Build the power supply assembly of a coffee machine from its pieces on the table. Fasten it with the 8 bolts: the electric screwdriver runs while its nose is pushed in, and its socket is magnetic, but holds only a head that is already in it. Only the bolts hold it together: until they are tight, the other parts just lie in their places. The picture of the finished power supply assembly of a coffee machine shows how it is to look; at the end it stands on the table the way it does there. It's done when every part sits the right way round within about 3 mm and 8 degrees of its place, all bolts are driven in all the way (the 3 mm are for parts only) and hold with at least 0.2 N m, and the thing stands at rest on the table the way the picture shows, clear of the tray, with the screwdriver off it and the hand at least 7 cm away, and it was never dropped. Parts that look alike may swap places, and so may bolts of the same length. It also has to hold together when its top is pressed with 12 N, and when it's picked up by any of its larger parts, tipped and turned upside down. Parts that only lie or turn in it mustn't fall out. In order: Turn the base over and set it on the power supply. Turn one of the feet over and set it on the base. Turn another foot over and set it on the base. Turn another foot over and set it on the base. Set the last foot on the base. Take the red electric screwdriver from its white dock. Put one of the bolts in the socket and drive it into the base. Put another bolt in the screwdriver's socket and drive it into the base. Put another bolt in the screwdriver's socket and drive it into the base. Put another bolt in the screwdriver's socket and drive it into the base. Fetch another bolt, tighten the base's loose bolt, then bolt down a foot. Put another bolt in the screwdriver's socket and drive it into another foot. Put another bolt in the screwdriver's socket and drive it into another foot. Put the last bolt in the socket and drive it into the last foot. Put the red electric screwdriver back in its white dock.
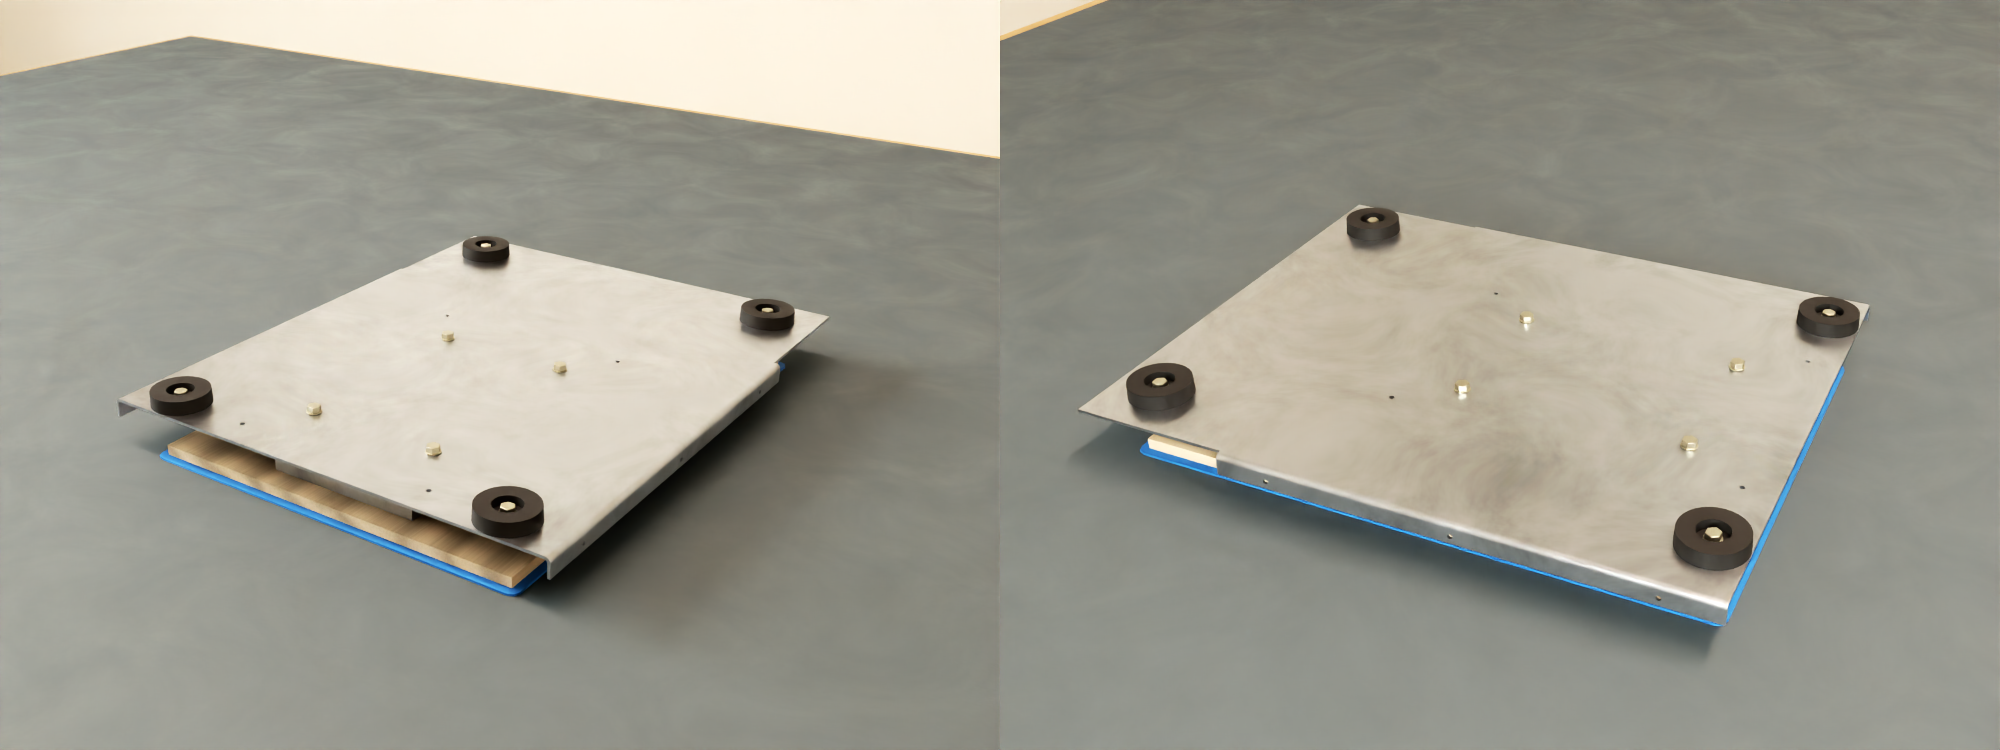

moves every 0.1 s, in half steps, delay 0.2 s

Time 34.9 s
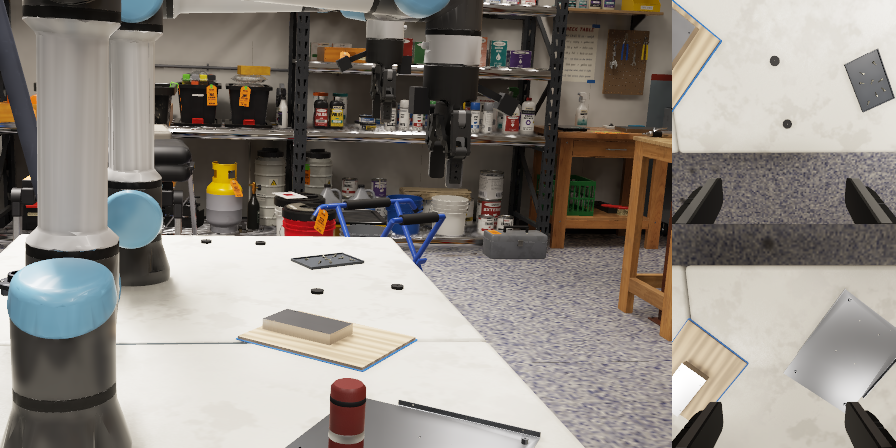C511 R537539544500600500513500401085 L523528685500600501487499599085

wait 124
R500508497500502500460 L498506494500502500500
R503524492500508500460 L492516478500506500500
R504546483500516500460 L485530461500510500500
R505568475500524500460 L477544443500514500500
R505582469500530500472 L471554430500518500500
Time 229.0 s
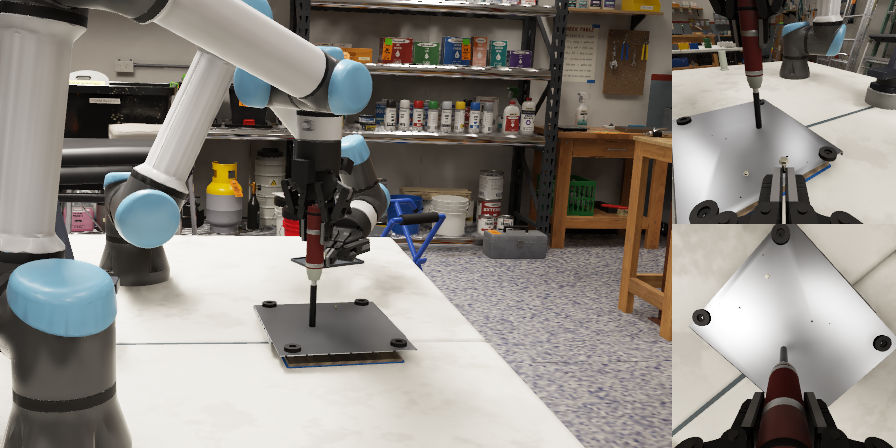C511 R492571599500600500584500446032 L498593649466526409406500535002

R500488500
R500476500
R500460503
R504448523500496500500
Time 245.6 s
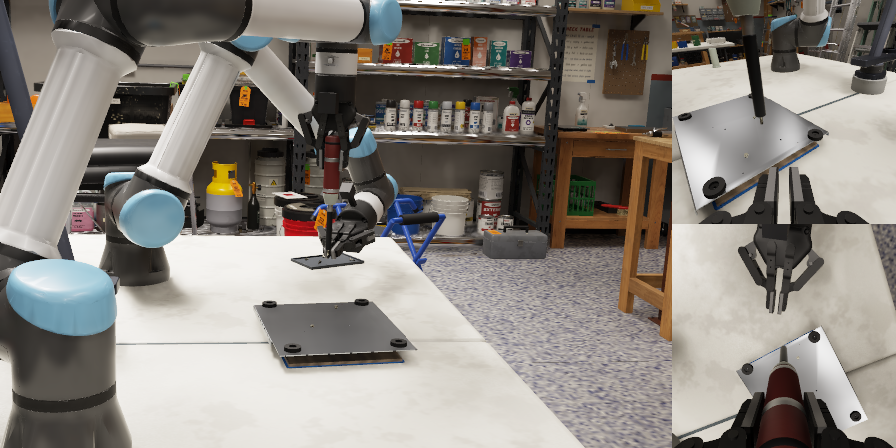C511 R499547638499600501596501473032 L500592661461531413410507542008

R524534408 L494510582511544461500
R525534410 L495510583513544460500
R523532417 L495512583513542460500
R518530435497500500500 L498512584513542460500
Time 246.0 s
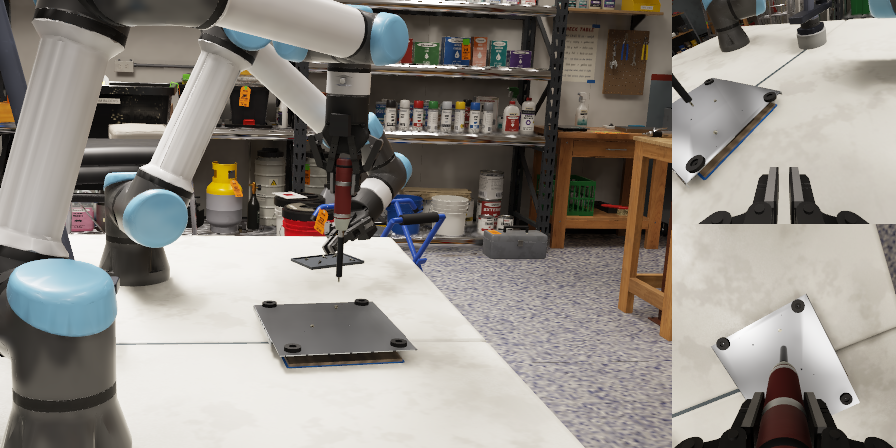C511 R504555618499600501596501473032 L499594679450549429430525567008

R510530460 L498512584514542461500
R504530480 L498510584513544460500
R500528494 L498510584513544460500
R500516500 L498508584514542459500
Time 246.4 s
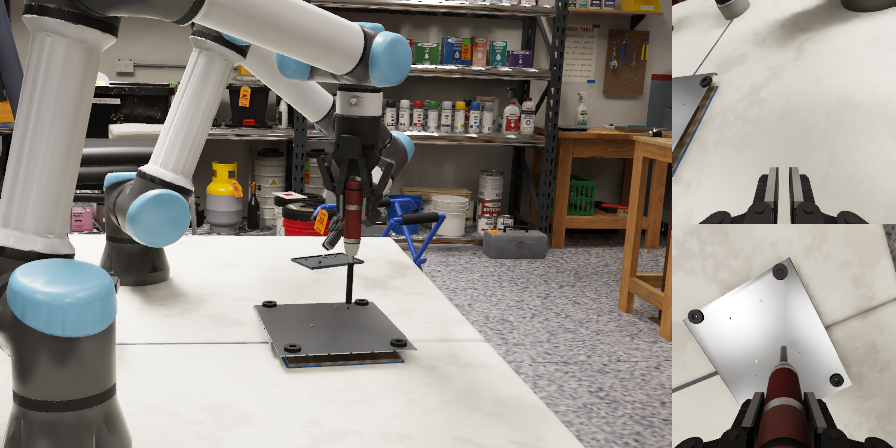C511 R508562604499600500596501473032 L499596698449570450463535586008

R500504500 L498508581514542459500
L499508582514542459500
L501510584514542459500
L499510585514542459500
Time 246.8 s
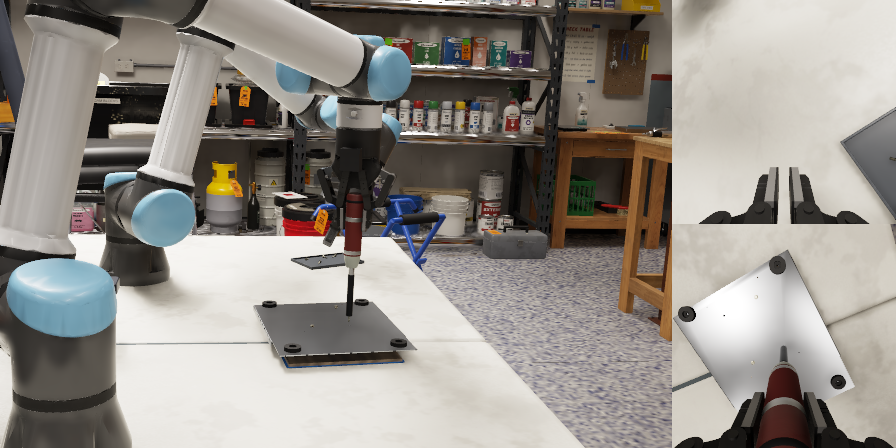C511 R508566603499600500596501473032 L499598716460587470502533594008

L499508582514542459500
L499506582514542459500
L500508577514538461500
L500520561511530470500
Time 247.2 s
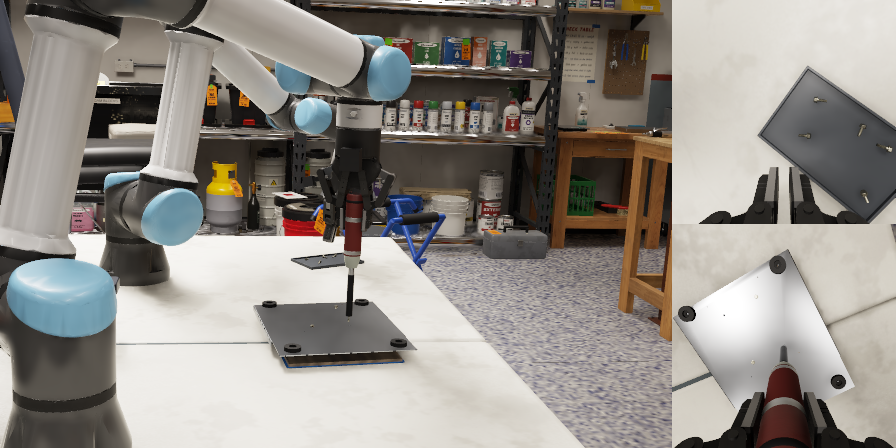C511 R508566603499600500596501473032 L499600734482597487538519590008

L500530543509522477500
L500538521505512488500
L501536507
L501524502
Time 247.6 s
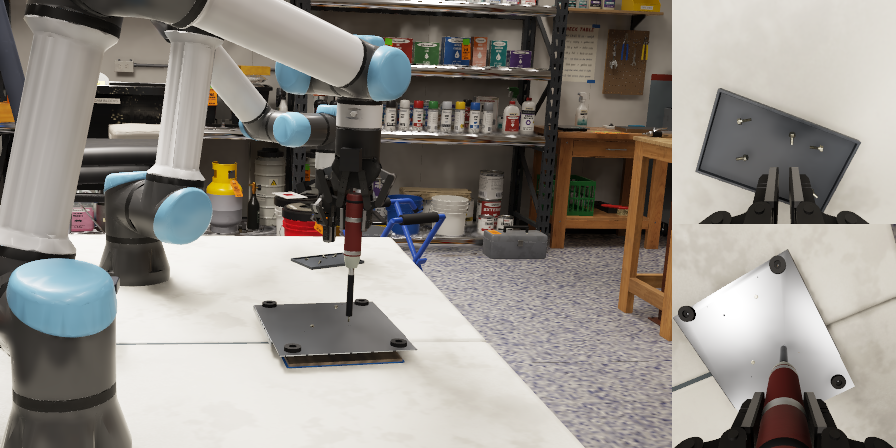C511 R508566603499600500596501473032 L499604747502600495560502580008

hold
L500500500
hold
hold
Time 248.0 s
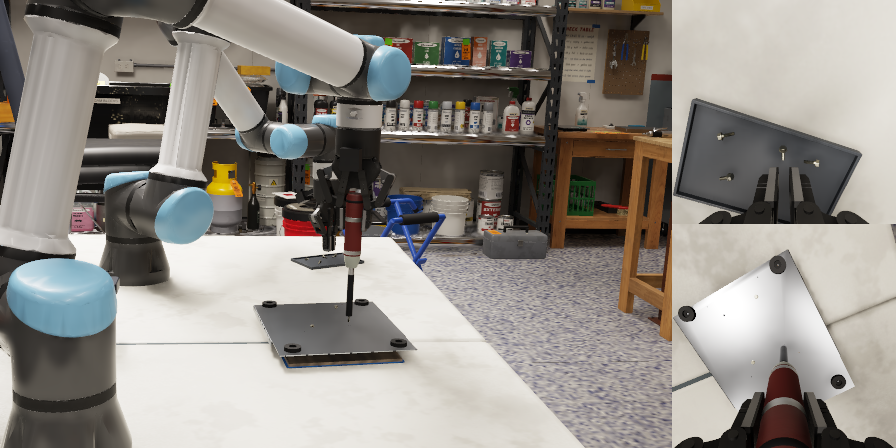C511 R508566603499600500596501473032 L499609748504600496562500579008

hold
hold
hold
hold
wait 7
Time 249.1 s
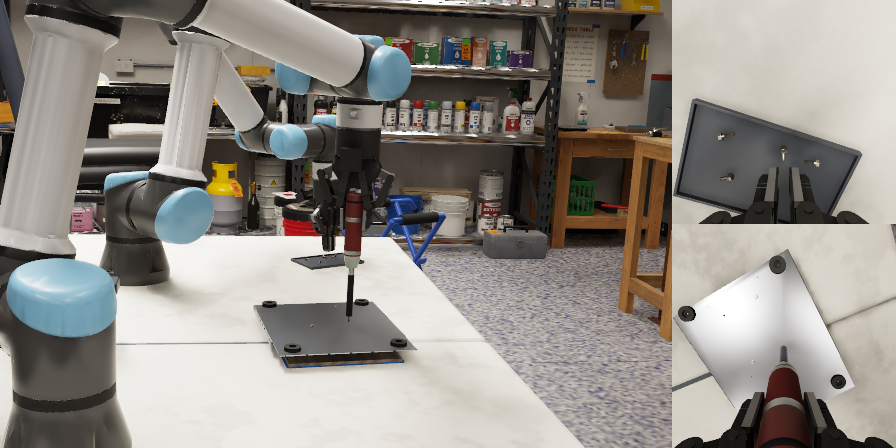C511 R508566603499600500596501473032 L499609748504600497562500579008

hold
hold
hold
hold
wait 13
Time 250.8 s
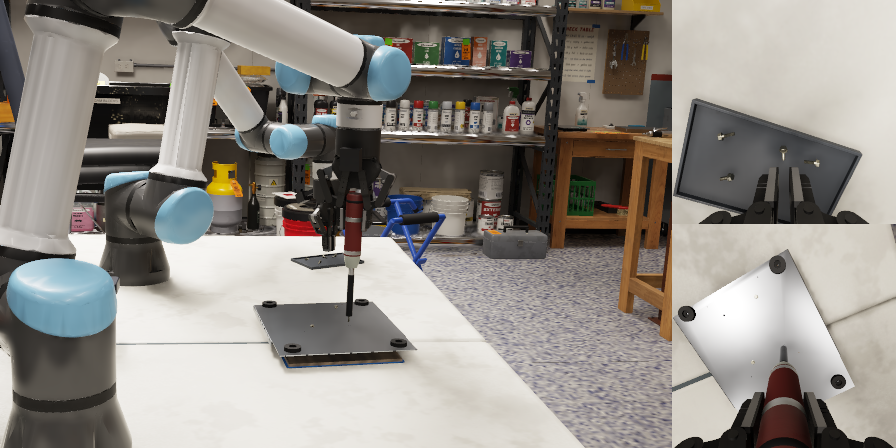C511 R508566603499600500596501473032 L499609748504600497562500579008

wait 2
R500500500 L500502500500502500500
R501502502 L500508500500506500500
R501506502 L499514498500508500500
R501506502 L499516498
R500504500 L499516498
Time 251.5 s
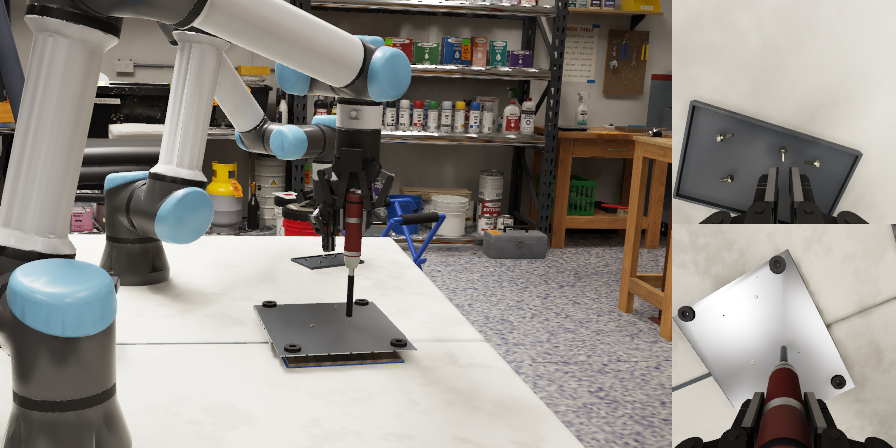C511 R508566603499600500596501473032 L499609748504600497563500577008

R500502500 L500512500
R500502500 L500508500
R500502500
R500502500 L500502500
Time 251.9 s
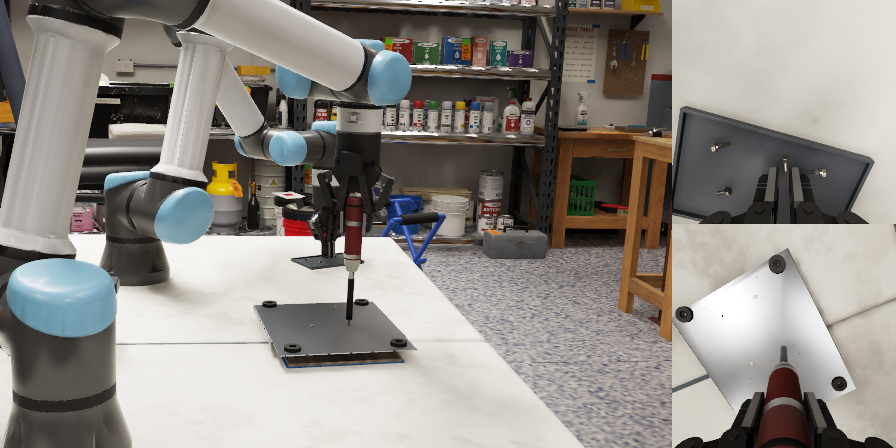C511 R508568603499600500596501473032 L498613748504600496565500576008

L500502500
hold
hold
hold
